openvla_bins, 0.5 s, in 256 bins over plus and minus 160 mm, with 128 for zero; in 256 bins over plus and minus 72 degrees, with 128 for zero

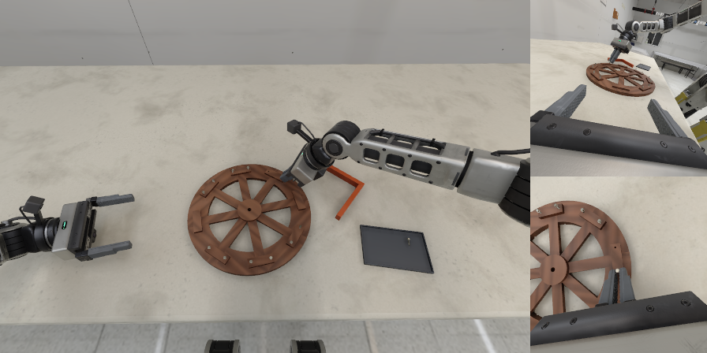R 57 -2 644, -45 34 83, 47 -70 54, 6. L -308 98 530, 96 -15 25, 27 77 -58, 109. Base. Head 0 53. Camera 547, 0 -60 -80

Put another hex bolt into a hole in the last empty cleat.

129 130 131 128 128 128 0 128 128 128 128 128 128 252 128 128 128 128 128
